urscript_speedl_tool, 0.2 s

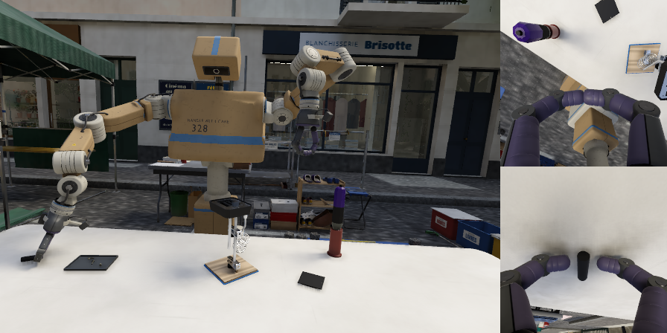R -617 404 710, -35 92 -19, 47 0 -88, 28, tips 0 -23 130, 0 22 131. L 180 76 801, 0 100 0, -80 0 -60, 0, tips 0 7 129, 0 -6 129. Base. Camera 409, 1 14 99, 100 -4 0

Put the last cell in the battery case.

speedl(in_tool([0.000, 0.003, 0.002, 0.00, 0.00, 0.00]), a=5) # right
rq_move(197) # right
set_thumb([0.000, 0.000, 0.000]) # right
set_index([0.000, 0.000, 0.000]) # right
speedl(in_tool([0.000, 0.000, 0.000, 0.00, 0.00, 0.00]), a=5) # left
rq_move(255) # left
set_thumb([0.000, 0.000, 0.000]) # left
set_index([0.000, 0.000, 0.000]) # left
set_base([0.000, 0.000, 0.00])
